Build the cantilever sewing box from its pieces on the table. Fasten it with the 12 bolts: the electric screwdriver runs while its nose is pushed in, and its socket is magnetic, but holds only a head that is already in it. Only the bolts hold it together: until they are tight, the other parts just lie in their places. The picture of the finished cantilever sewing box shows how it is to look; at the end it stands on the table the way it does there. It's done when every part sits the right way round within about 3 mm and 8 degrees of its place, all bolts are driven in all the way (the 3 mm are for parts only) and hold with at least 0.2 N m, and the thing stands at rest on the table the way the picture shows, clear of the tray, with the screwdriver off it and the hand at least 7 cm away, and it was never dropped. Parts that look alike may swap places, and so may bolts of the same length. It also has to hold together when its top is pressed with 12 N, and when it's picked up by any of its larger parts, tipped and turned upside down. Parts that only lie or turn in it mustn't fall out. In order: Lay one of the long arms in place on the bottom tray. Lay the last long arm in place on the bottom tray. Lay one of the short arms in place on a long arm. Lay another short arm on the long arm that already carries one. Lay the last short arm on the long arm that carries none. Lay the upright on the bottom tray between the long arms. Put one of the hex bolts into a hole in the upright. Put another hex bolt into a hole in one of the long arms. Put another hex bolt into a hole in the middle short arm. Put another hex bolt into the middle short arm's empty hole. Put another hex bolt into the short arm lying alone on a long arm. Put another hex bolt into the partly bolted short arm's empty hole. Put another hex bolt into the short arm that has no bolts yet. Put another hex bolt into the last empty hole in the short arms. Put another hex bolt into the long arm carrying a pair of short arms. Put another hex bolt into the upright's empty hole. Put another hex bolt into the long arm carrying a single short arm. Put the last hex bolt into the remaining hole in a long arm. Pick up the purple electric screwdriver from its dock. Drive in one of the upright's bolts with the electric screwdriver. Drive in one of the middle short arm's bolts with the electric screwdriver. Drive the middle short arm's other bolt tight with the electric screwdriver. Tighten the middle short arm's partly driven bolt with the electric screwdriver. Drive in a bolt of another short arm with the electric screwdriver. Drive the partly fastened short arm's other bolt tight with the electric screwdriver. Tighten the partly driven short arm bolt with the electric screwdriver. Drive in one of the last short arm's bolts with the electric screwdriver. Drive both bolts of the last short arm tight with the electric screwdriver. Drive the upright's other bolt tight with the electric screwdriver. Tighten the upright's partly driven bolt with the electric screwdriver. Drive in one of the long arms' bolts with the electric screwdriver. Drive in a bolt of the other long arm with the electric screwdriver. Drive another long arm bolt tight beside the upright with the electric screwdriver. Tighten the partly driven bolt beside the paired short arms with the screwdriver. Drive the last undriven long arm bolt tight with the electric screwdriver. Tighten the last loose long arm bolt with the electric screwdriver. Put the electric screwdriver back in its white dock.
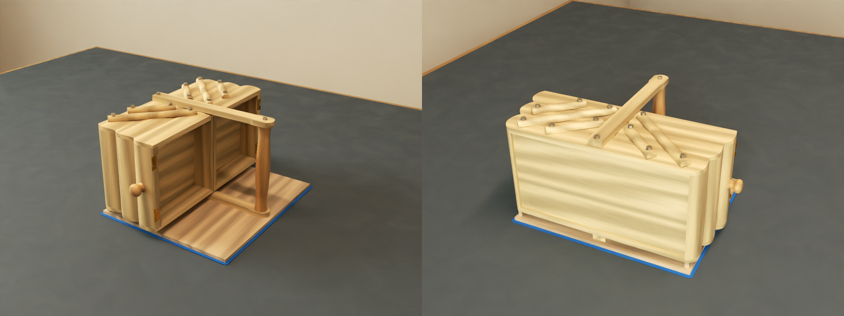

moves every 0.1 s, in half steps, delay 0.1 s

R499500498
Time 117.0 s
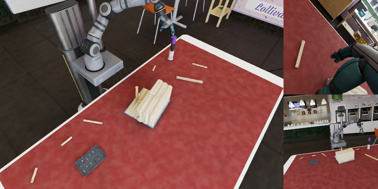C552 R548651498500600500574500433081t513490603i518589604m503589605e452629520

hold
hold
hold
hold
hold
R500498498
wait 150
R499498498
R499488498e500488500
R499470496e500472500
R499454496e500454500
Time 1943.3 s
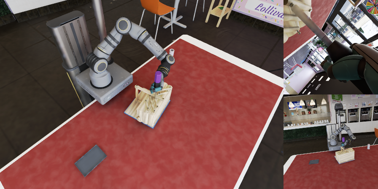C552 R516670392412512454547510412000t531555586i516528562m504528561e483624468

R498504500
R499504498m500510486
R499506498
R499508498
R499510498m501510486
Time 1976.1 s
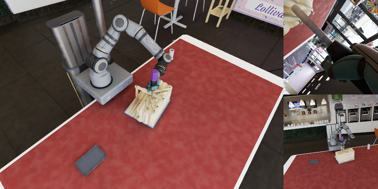C552 R512667392412512454547510412000t531555585i516528562m505527561e478620468

Rt498507496
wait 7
Ri501508481
Rm499510486
Rt497507496
hold
hold
Rm500510486
R495498497
R482498490
R465498483m501510486
R450500478
R445502479500500498500
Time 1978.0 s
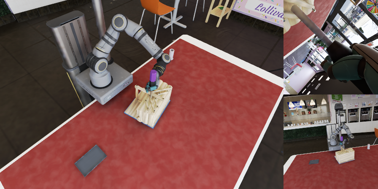C552 R509667391412512454547510412000t531555586i516528562m504528561e477619468

R455502481i502508481
R468504486
R483506492
R493508496
R499508498
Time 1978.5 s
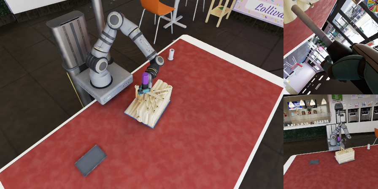C552 R500668387412512454547509412000t531555586i516528562m505528561e473615467

R500506498
hold
R502500499
hold
R503500497t497508495
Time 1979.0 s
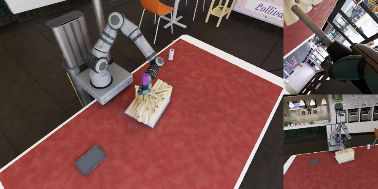C552 R500669387412512454547509412000t531555586i516528562m505528561e473616467

hold
R503500497
Rm500510486
R502498499
hold
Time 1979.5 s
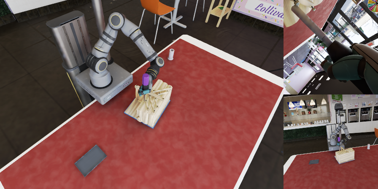C552 R501670387412512454547509412000t531555586i516528562m505528561e474617467

hold
R499496498
R497496497
R497492497
R499492498
hold
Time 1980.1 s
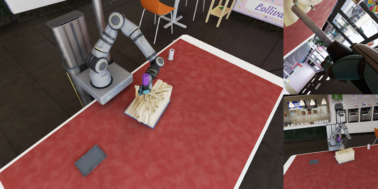C552 R501669387412512454547509412000t531555586i516528562m505528561e474616467

hold
hold
hold
hold
hold
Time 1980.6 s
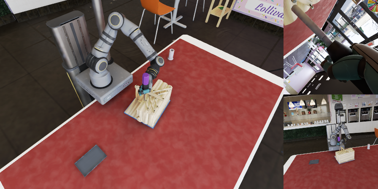C552 R501669387412512454547509412000t531555586i516528562m505528561e473616467

hold
R507492504
R520486509
R538486515
R551492520m499510486
R549498520
R539500516
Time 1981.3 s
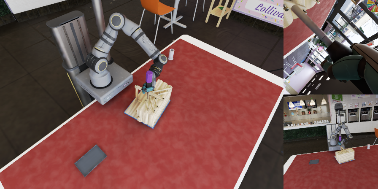C552 R507667390412512454547509412000t531555586i516528562m505528561e476618467

R523500506i501508480
Rm500510486
hold
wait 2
Rm501510486
hold
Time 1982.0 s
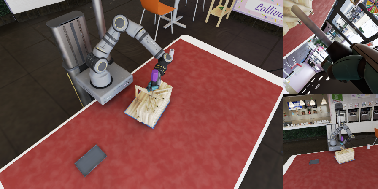C552 R512667392412512454547509412000t531555586i516528562m505528561e479620468

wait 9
Ri502508481
Rt498508495
hold
Rm500510486
hold
Rt498507495
hold
hold
hold
hold
hold
hold
Rt497507496
Rm499510486
hold
hold
hold
hold
Rm500510486
hold
hold
Ri501508481
hold
Rm501510486
Rt497507496
hold
hold
hold
hold
hold
hold
Rm500510486
hold
hold
R497498497
R483498492
R469498484
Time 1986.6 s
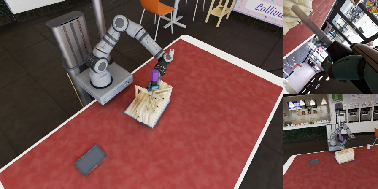C552 R512667392412512454547509412000t531555586i516529562m505528561e479620468

R456498477
R454498477e479486501
R463502483
R474504488
R487504493
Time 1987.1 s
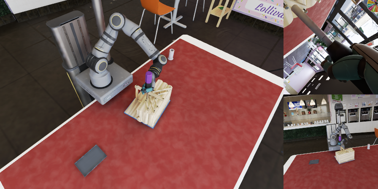C552 R504667388412512454547509412000t531555586i516529562m505528561e475617468

R495504497
R499506498
R499506498
R499506498
Rm499510486
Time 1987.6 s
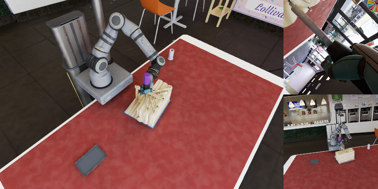C552 R502669387412512454547509412000t531555586i516529562m505528561e475617468

hold
R500500498
hold
R500500498500500500500m500510486
R500500498t497506496i502508480
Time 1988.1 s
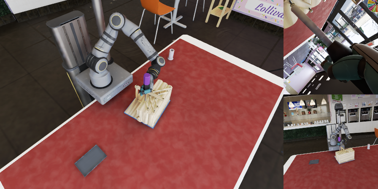C552 R502669388412512454547509412000t531555586i516529562m504528561e475617468

R503502497m501510486
hold
R503502497
Rt498507496
hold
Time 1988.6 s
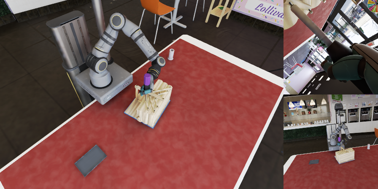C552 R503670387412512454547510412000t530555585i516528562m505528561e475618468

hold
hold
hold
hold
hold
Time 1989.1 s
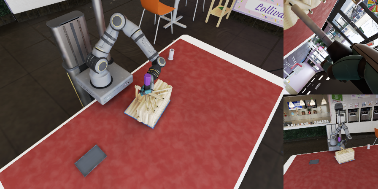C552 R503670387412512454547509412000t531555586i516528562m505528561e476618468

hold
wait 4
R500502500
hold
hold
R499500498
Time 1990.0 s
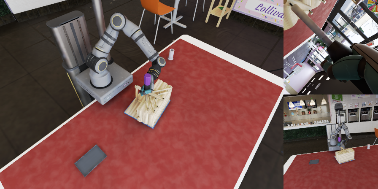C552 R503670388412512454547509412000t531555586i516528562m505528561e476618468

hold
hold
Ri502508481
hold
hold
hold
Rt498508495m499510486
hold
hold
hold
Rm500510486
hold
Ri501508481
hold
hold
Rm501510486
hold
hold
hold
hold
hold
Rt497507496
hold
Rm500510486
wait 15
Ri502508481
Rm499510486
hold
hold
hold
Rm500510486
hold
hold
R499502498
Rm501510486
R497504497
R499506498
R499508496
hold
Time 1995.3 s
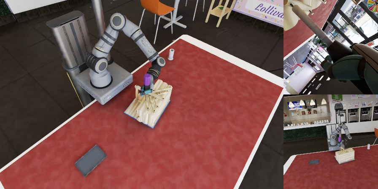C552 R503670387412513454547509412000t531555586i516528562m505528561e476618468

hold
R499504498
hold
Rm500510486
hold
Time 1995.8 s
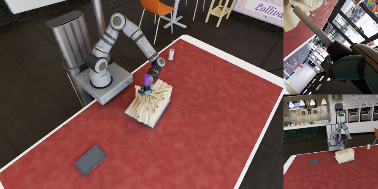C552 R503671387412513454547509412000t531555586i516528562m505528561e476618468

hold
hold
hold
hold
hold
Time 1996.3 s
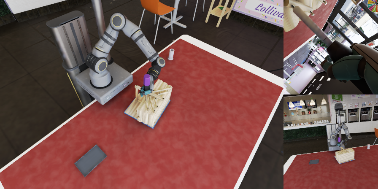C552 R503671387412513454547509412000t531555586i516528562m505528561e476618468

hold
hold
R499498498
R499496498
R500494498
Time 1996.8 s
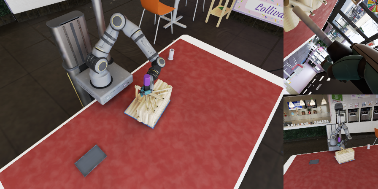C552 R503671387412513454547509412000t531555586i516528562m505528561e476618468

hold
hold
hold
Ri501508480
hold
